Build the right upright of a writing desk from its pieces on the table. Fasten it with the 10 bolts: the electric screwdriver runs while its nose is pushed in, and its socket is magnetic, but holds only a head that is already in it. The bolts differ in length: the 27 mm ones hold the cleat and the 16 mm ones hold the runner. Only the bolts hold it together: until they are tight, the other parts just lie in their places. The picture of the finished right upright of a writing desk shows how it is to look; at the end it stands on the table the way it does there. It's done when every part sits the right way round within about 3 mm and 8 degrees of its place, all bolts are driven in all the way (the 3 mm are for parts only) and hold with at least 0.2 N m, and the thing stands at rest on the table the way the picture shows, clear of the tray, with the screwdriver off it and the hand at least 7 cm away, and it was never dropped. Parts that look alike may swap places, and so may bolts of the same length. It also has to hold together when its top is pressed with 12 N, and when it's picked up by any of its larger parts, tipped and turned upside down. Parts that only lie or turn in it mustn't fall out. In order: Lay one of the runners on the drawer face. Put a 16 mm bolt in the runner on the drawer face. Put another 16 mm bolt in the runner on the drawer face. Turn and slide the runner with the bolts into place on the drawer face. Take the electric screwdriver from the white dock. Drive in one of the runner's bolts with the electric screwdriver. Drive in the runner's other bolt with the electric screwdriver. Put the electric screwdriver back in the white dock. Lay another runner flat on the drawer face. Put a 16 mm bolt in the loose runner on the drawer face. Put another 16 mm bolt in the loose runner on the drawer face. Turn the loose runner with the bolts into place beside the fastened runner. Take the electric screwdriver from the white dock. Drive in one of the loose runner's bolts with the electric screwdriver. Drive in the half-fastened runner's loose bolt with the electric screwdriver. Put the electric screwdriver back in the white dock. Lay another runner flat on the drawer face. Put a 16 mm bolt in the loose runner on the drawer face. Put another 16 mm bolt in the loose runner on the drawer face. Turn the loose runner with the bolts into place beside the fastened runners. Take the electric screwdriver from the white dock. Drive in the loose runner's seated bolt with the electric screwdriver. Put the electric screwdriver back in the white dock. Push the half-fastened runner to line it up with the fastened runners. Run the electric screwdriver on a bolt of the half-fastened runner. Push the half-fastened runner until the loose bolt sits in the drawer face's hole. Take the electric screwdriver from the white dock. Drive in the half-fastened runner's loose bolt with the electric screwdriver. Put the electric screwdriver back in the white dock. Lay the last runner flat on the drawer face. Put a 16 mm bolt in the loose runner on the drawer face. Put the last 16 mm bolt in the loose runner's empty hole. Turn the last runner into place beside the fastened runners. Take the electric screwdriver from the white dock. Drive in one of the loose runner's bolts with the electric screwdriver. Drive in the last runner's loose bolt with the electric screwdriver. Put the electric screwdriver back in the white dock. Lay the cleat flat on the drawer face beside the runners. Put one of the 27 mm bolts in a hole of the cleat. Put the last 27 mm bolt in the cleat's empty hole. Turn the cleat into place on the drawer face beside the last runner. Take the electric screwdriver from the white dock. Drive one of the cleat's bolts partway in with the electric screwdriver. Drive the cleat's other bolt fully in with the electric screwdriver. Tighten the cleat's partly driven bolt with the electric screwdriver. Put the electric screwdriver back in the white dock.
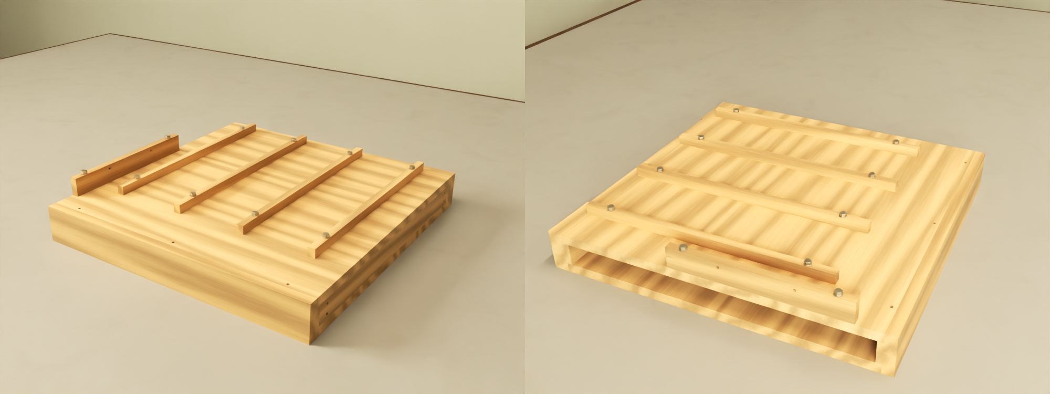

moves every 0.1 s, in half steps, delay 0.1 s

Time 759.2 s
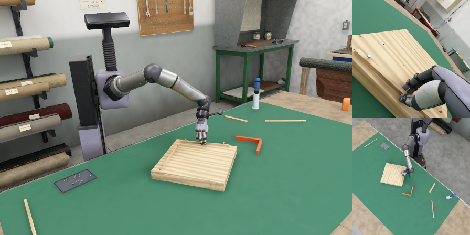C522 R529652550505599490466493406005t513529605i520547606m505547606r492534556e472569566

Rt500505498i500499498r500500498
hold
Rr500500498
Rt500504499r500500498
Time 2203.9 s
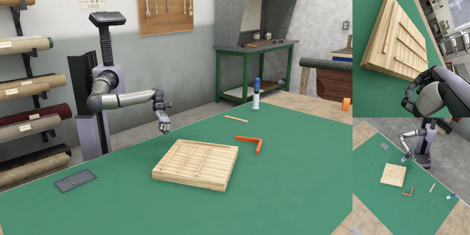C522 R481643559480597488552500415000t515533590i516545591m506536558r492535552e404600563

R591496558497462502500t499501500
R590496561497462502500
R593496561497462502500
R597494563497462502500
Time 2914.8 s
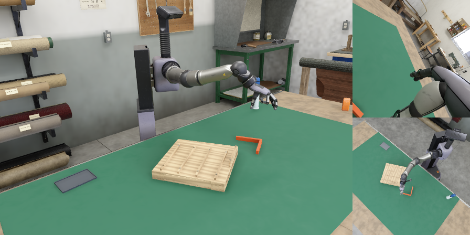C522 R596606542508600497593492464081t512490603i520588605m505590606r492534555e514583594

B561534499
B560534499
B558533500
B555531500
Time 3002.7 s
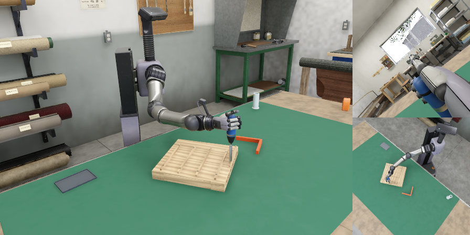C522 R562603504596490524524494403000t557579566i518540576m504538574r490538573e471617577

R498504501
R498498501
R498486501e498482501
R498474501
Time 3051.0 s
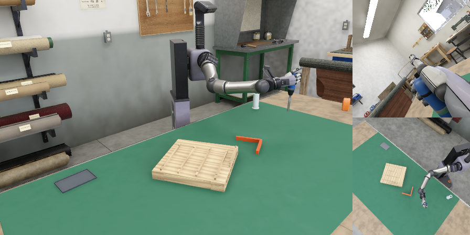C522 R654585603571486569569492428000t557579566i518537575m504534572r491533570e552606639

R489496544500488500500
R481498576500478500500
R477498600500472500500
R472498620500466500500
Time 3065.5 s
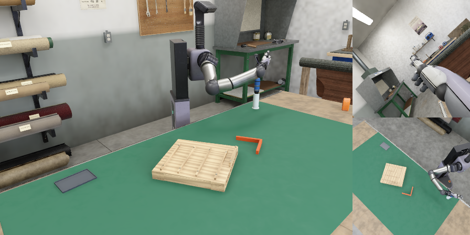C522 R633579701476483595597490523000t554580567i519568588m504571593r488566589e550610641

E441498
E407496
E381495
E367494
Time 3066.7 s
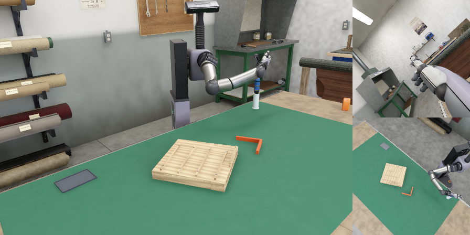C522 R633579701476483595597490523000t554580567i519568588m504571593r488566589e550610641

hold
hold
hold
hold
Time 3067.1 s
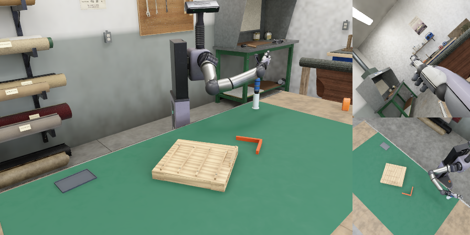C522 R633579701476483595597490523000t554580567i519568588m504571593r488566589e550610641

hold
hold
hold
hold
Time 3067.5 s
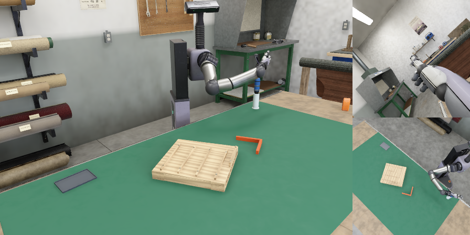C522 R633579701476483595597490523000t554580567i519568588m504571593r488566589e550610641

done
